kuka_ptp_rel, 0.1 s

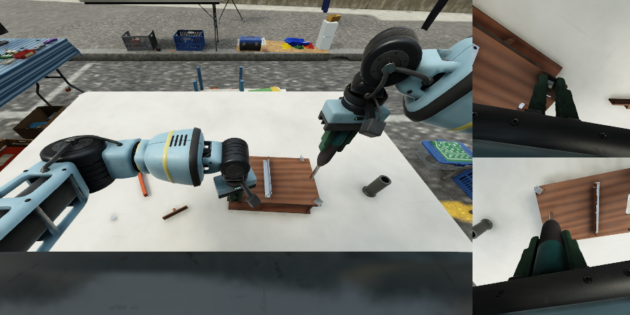R joints 109 51 -78 112 -86 101 62, 446 -243 289, -1 -1 -100, 0 100 -1, 32. L joints 92 15 -93 102 71 -86 107, 397 4 95, 0 0 -100, -33 94 0, 13. Torso joints 460. Base. Camera 156 0 610, 62 0 -78, 0 -100 0

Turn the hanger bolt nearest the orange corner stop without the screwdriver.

R: GRIP(0.0)
L: PTP_REL {A1 -0.55, A2 -0.16, A3 0.72, A4 -0.31, A5 -0.24, A6 -0.70, A7 4.85}
